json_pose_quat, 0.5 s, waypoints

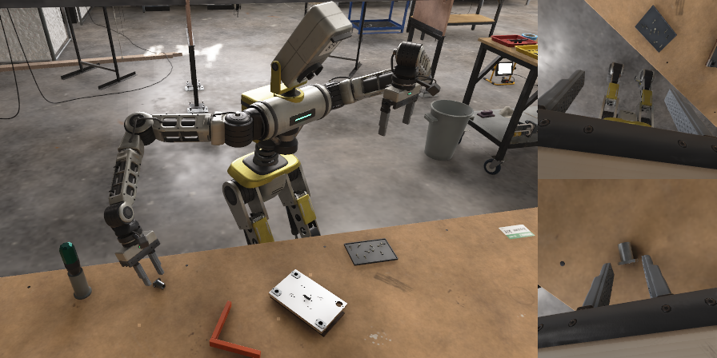R 137 -603 32, 44 13 -89, 29 -96 0, 40. L 392 98 400, 1 0 -100, 0 -100 0, 110. Base. Camera 944 -883 925, -62 55 -57, 65 76 2
{"right": {"position": [0.137, -0.603, 0.032], "rotation": [0.033, -0.962, -0.140, -0.232], "gripper": 0.040}, "left": {"position": [0.392, 0.098, 0.400], "rotation": [0.001, -1.000, 0.001, -0.005], "gripper": 0.110}, "base": [0.000, 0.000, 0.000]}

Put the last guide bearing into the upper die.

{"right": {"position": [0.137, -0.603, 0.014], "rotation": [0.032, -0.962, -0.141, -0.232]}}
